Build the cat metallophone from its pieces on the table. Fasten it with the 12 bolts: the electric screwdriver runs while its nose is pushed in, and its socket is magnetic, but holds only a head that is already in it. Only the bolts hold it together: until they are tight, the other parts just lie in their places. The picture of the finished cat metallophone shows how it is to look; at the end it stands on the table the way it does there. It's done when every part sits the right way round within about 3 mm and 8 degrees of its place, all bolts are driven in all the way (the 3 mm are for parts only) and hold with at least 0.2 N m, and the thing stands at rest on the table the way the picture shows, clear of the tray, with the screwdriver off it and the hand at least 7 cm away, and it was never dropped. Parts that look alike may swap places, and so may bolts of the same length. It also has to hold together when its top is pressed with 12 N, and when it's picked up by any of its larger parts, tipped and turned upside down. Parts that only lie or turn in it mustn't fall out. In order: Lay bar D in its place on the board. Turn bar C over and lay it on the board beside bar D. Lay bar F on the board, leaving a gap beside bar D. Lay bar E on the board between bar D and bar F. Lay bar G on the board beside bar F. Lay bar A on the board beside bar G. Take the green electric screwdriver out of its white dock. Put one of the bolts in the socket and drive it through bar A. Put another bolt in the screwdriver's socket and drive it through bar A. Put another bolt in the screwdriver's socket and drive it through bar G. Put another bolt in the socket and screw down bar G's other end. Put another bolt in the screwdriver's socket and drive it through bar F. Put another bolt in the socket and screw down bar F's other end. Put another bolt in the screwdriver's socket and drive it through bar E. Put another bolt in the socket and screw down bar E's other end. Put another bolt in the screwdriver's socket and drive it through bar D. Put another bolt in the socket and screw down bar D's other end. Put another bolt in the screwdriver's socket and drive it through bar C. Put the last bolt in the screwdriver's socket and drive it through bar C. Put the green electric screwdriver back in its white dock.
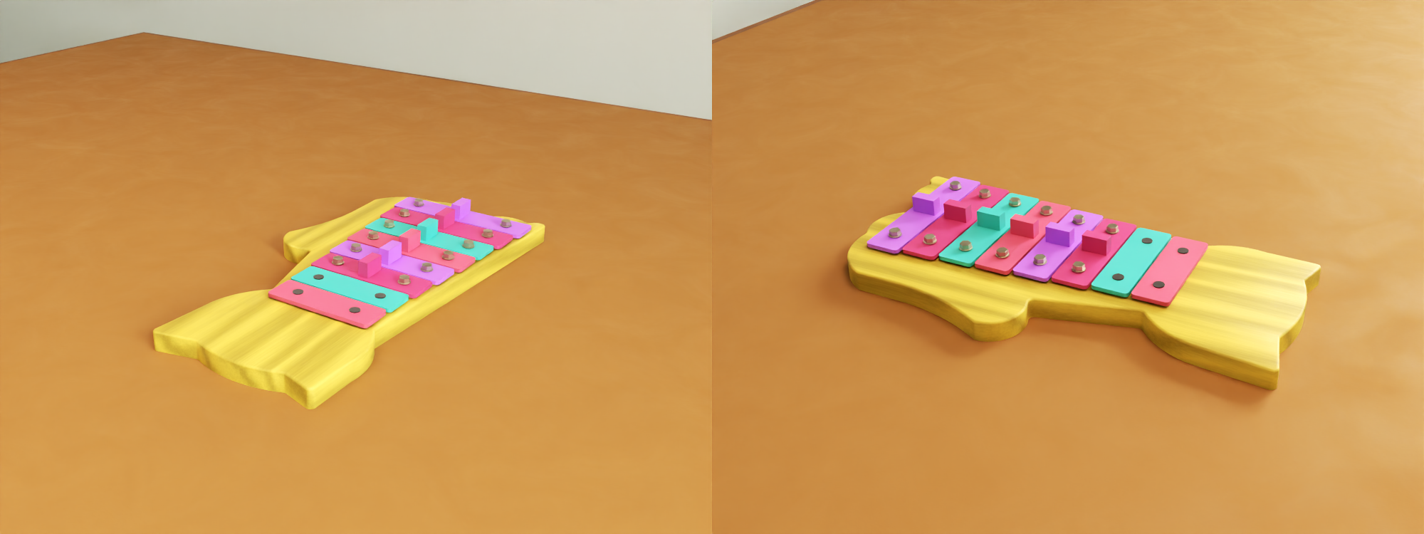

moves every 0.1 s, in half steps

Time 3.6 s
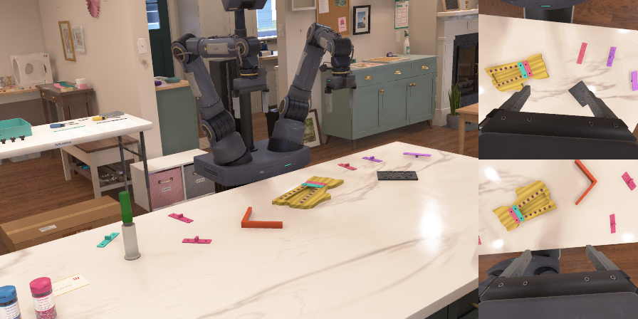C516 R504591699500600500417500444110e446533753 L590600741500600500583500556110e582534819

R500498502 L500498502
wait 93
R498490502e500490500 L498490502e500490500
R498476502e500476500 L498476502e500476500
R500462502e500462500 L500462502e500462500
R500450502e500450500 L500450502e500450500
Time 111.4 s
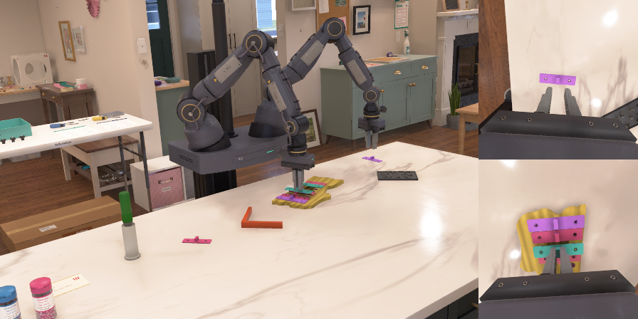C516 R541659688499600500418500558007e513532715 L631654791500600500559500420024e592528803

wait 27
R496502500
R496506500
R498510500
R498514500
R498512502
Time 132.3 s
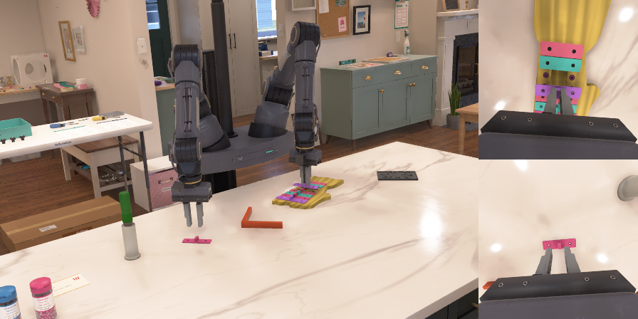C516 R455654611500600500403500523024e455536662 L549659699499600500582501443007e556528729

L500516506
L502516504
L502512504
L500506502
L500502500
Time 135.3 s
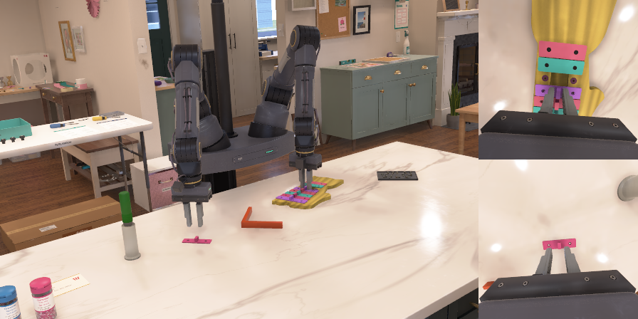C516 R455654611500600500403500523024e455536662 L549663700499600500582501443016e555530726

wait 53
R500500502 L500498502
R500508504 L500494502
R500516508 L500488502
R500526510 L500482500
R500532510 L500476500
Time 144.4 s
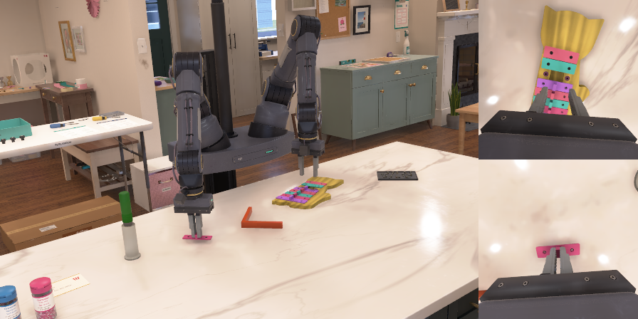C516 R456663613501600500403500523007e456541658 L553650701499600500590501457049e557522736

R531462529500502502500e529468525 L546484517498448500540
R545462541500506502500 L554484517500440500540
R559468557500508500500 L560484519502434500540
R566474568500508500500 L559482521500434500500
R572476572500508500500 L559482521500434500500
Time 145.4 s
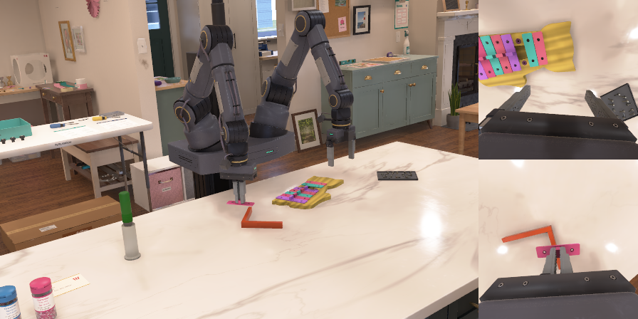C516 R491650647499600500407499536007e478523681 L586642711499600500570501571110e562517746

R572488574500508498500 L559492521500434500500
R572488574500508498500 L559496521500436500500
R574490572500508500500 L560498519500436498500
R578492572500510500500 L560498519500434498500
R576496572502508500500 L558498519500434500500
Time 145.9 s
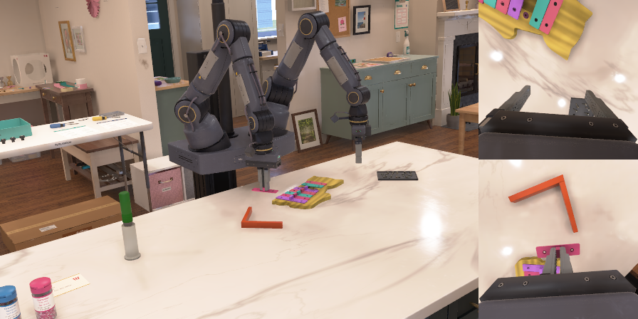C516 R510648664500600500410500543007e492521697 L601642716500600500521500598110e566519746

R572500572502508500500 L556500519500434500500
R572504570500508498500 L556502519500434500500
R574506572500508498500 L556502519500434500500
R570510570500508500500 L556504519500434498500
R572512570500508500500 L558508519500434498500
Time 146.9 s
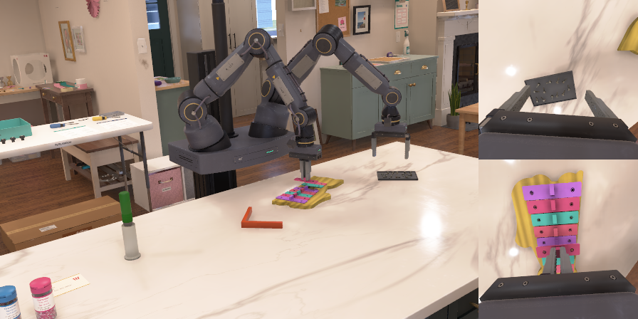C516 R550655703499600500418499557007e514532729 L635646727500600500410500543110e577533737

R523522525500504498500 L544510515500452500500
R512518514 L534506511500462498500
R502512506 L522504509500476498500
L510500506500488498500
R496502500
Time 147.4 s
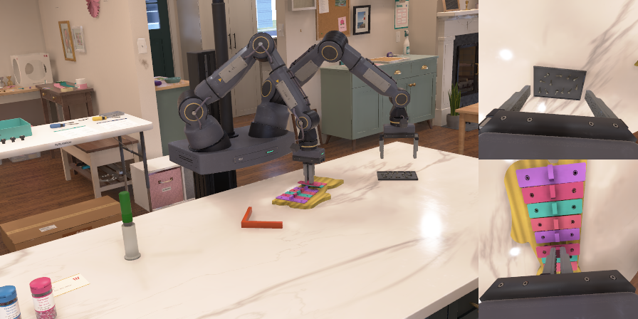C516 R553659705500600500418500558007e517535731 L642648729500600500402500519110e581539735

hold
hold
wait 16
R496504500
R496508500
R496512500 L498498500
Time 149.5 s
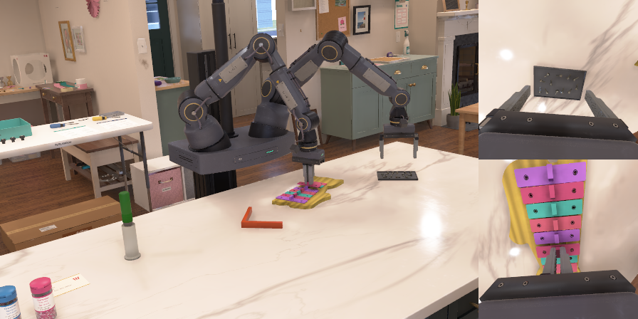C516 R552660705499600500418500558007e517536731 L642648729500600500402500519110e581539735

R498512500
R500508500
R500504500
R498502500
R496500500
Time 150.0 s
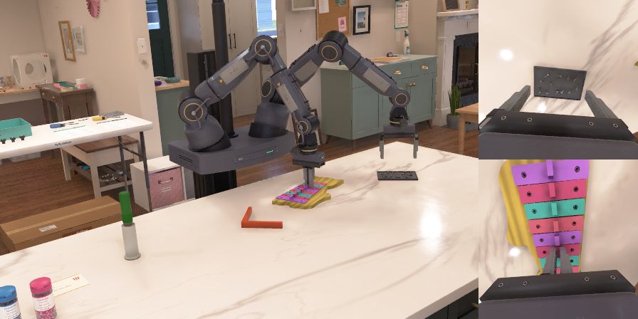C516 R553663705500600500418500558007e519538730 L642648729500600500402500519110e581539735

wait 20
R498498502
hold
hold
R498500502
hold
hold
R498498500
hold
hold
hold
hold
hold
hold
hold
hold
hold
hold
hold
hold
hold
hold
hold
hold
hold
R498498500500500500515
R498498500500500500509
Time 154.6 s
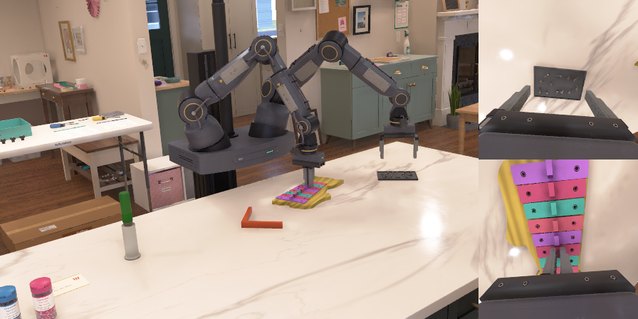C516 R553663705499600500418500558007e519538730 L642648729500600500402500519110e581539735

hold
hold
hold
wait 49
R498496502
R498488502
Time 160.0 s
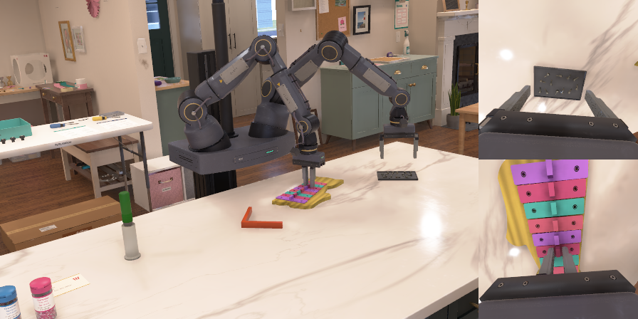C516 R553662705499600500418500558016e518538730 L642648729500600500402500519110e581539735

R492476498500498500500
R484468490500496500540
R471460479500492500540
R457454467500488500540
R443454457500482500540
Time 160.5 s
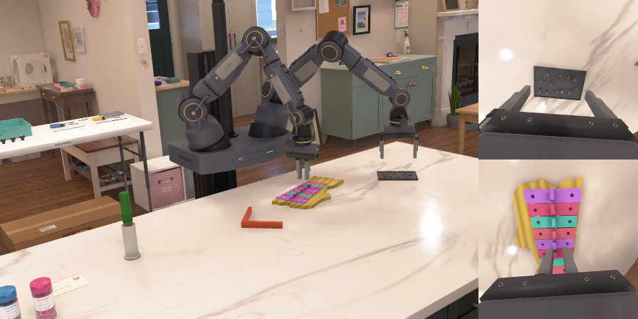C516 R545652700500600500414500551025e512530728 L642648729500600500402500519110e581539735

R431456448500478500540
R423458442500478500527
R421460442500478500500
R421460444500478500500
R421460444500476500500
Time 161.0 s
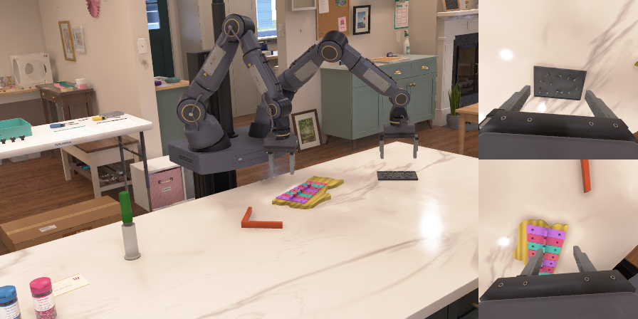C516 R525641684501600500405500532060e496517714 L642648729500600500402500519110e581539735

R425462446500478502500
R425460446500478502500
R423460442500476500500e437476472
R423464442500476500500
R421464442500478502500
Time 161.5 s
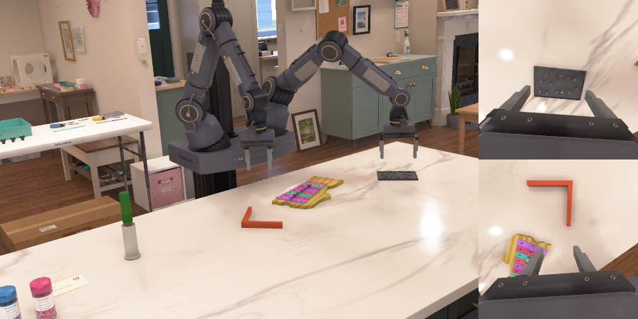C516 R504631668500600501400500509060e477510706 L642648729500600500402500519110e581539735

R423462440498478502500
R427464442498476500500
R423464440500476500500
R421468442500478502500
R419468440500478502500
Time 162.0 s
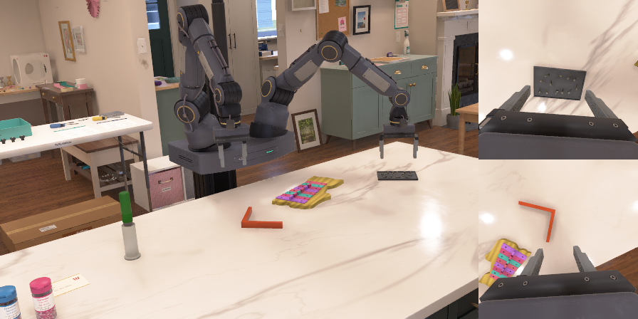C516 R484621652500600501401500487060e459507701 L642648729500600500402500519110e581539735

R421468440500476500500
R422470438500476500500
R424474438498476500500
R422476438498476500500
R419476440500476502500
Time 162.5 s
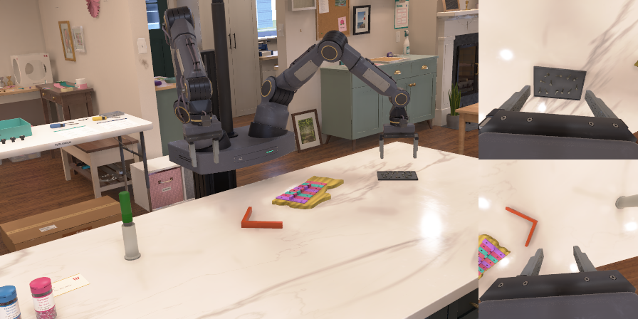C516 R462614634501600501406501465060e448508696 L642648729500600500402500519110e581539735

R419476440500476502500
R419478440500476500500
R421480442500476500500
R421480440498476500500
R423480440498476500500
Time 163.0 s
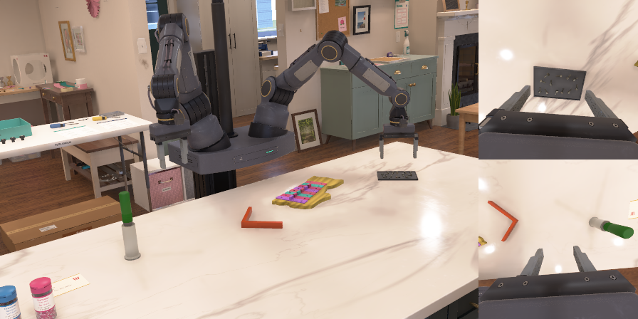C516 R441608617501600501417501444060e444512688 L642648729500600500402500519110e581539735

R419482440500476502500
R420486436500474500500
R422498438498474500500
R423510444498474500500
R431518450498476500500
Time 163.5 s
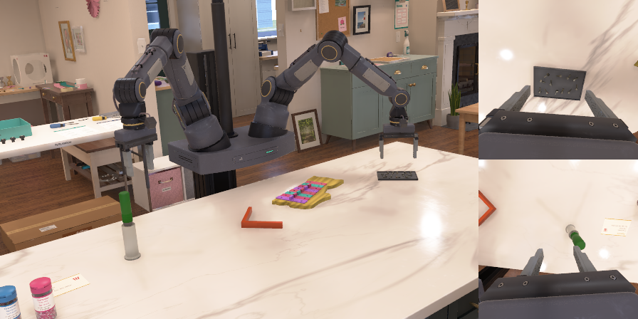C516 R419608600501600501433501426060e439523674 L642648729500600500402500519110e581539735

R441524459498478500500
R455524469498484502500
R469522479500488502500e495534472
R486514490
R494504498498498500500
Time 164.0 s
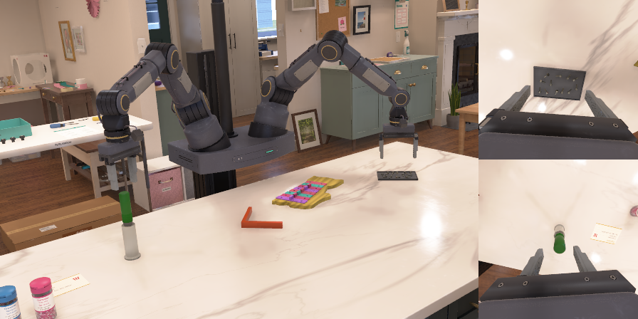C516 R410613593500600501442501418060e435533665 L641648729500600500402500519110e581539735

hold
hold
hold
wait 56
R500500502500500500488 L500498502500500500460
R498506502 L496492504500506500460
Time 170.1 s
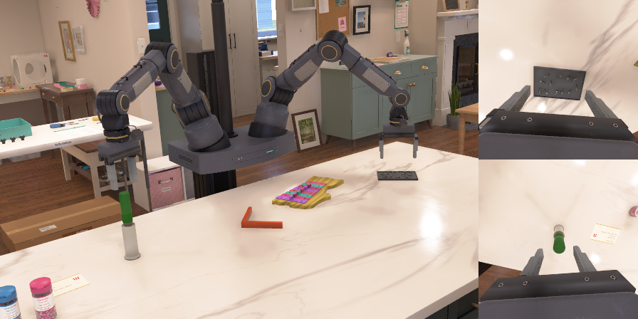C516 R410614593500600500442500418060e435533665 L641648729500600500402500520110e581539735

R496514502 L490486504500516500460
R494528504 L482474506498528500500
R496544504 L476462507500540502460
R496560504 L470452507500552502460
R496570502 L466446509500562500460
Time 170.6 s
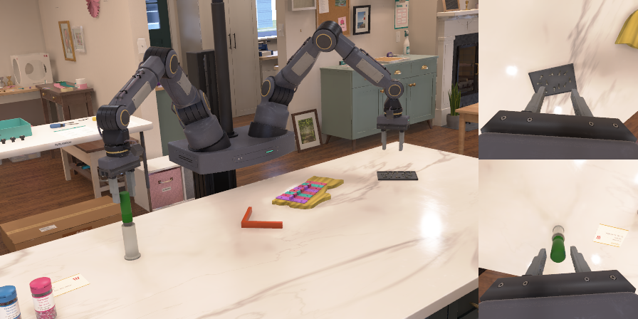C516 R409625594500600501442501418048e434536663 L635638730500600499415500553044e577530741

R496566502 L464444511500566500473
R500558502 L464446509500566500500
R500544504 L466450509500566500500
R500530504500500500460 L466452511500566502500e473464541
R502518502500500500460 L464454513502566502500
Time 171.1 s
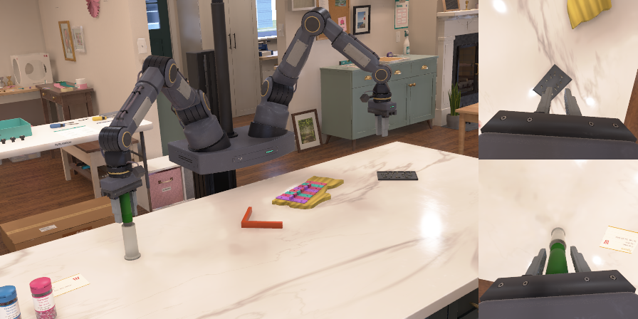C516 R409639594500600501442501418048e433543659 L626624732500600499464501593024e570517754

R502508502500500500460 L464456511502566500500
L464460509500566500500
L464464511500566500500
R500498502 L464466511500566502500
L466468509500562502500
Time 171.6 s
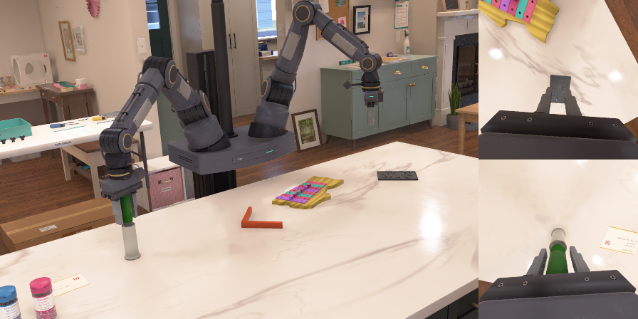C516 R409640594500600501442501418038e433544658 L616614735500600499526501596024e563509768

R500498502498500500460 L470472507500558500500
R500498502498500500469 L474476507500550500500
R500498502500500500500 L480484506500534500500
L488490504500522500500
L494494502
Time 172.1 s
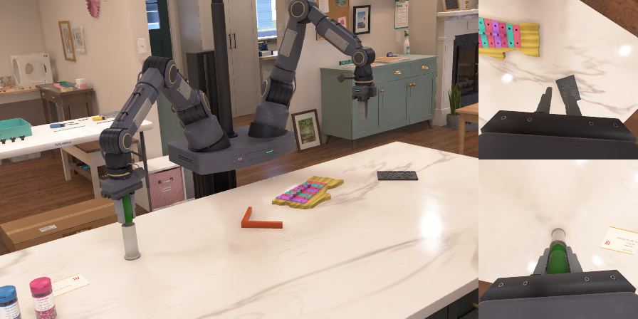C516 R409640594500600501442501418029e433543658 L610609735500600499559500581024e561506778

hold
L500498502500500500500
hold
hold
L500500504
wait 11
L504502500500498500487
L510510498500496500500
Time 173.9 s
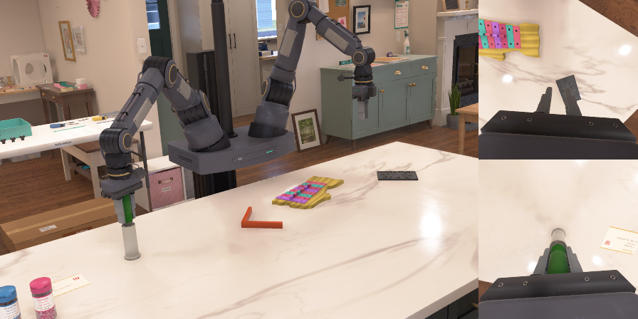C516 R409640594500600501442501418029e433543658 L610609735500600500558500581024e561506778

L520522494500490500500
L530536493500484500500
L538548491500478500500
L546560487500474500500
L552568485498472500500
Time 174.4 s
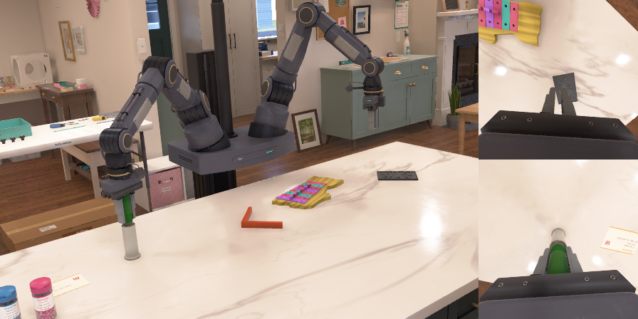C516 R409640594500600501442501418029e433543658 L619620732500600500544500590011e568512764

L552574485498472500500
L550574487500472500500
L550578487500474498500
L550580489498476498500
L546580489498476500500
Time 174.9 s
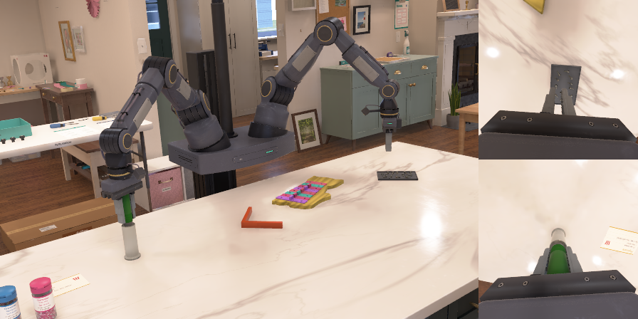C516 R409640594500600501442501418029e433543658 L633642728500600500519500598011e582528749

L540576489498478500500
L532572491500482498500
L524558493500488498500
L518546496498492498500
L512532500498496500500
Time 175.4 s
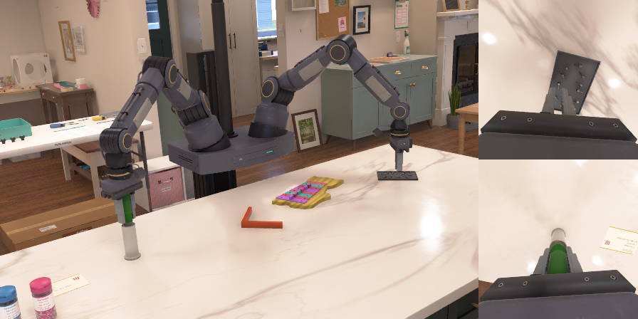C516 R409640594500600501442501418029e433543658 L642660726500600500504500600011e591543743

L506518500500498500500
L502508500
hold
hold
hold
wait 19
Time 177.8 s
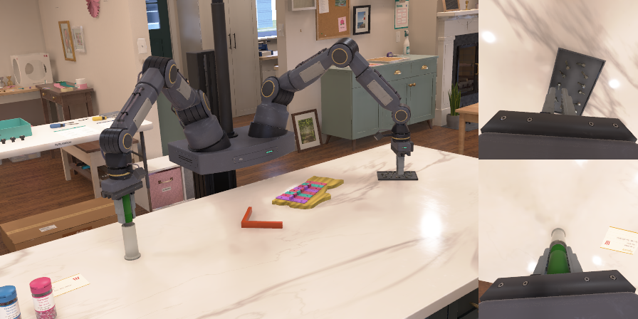C516 R409640594500600501442501418029e433543658 L643663725500600500504500600011e592546742

L500502502
L500504502
L502506502
L502508502
L502508504
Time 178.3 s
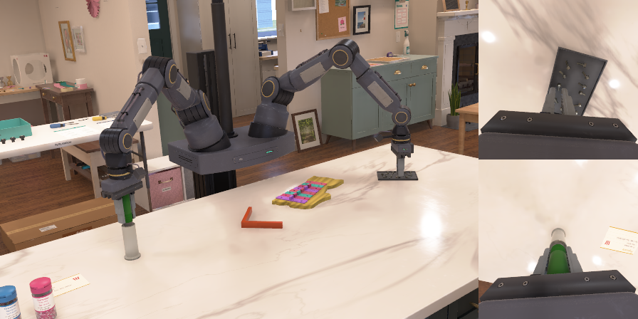C516 R409640594500600501442501418029e433543658 L643665725500600500504500600011e593547742

L500506504
L500506502
L500506502
L500506502
L500506502
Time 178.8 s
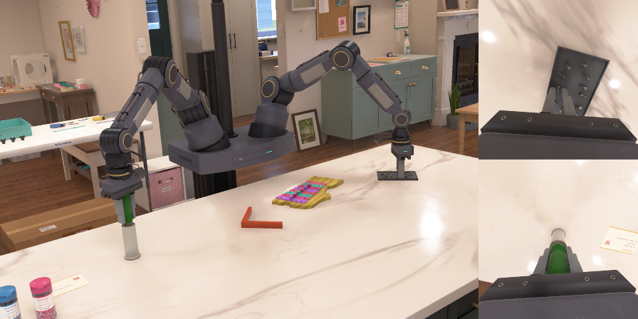C516 R409640594500600501442501418029e433543658 L643666726500600500504500600011e594548742

L500508502
L500506502
L500500502
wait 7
L500500502500500500489
hold
hold
hold
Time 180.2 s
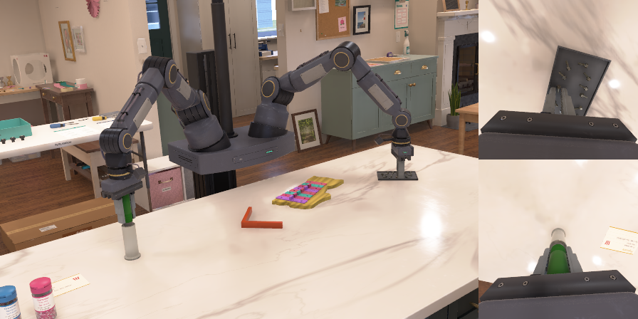C516 R409640594500600501442501418029e433543658 L643667726500600500504500600003e594549742

hold
hold
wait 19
R500496502 L500496502
R500488502 L500490502
R500476504 L496480502
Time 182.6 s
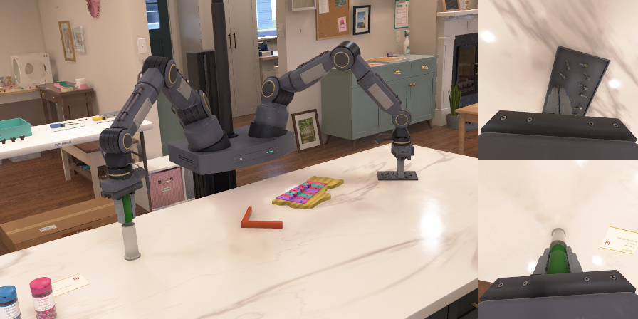C516 R409639594500600501442501418029e433543659 L643666726500600500504500600002e594549742

R498462504 L490472500498498502500
R498452502 L480468496498494504500
R500444502 L460468493500490508500
R502438502 L440472487500486516500
R500434502 L418478482499482526500
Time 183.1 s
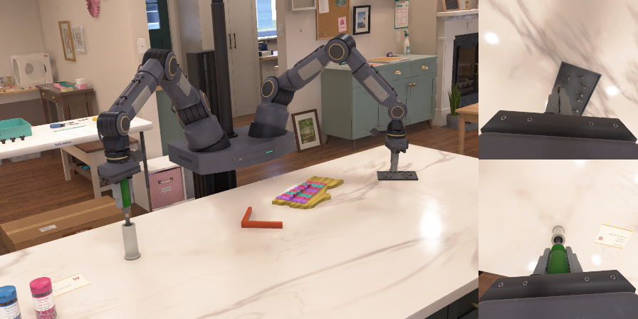C516 R409626594500600501442501418029e433537662 L634658724493600499496501600002e589541742

R502434504 L403484478497480534500
R508438506 L393486473493478544500
R518446514 L391486475491478552500
R531456527 L391486475489480560500
R547470539 L391484475484484564500
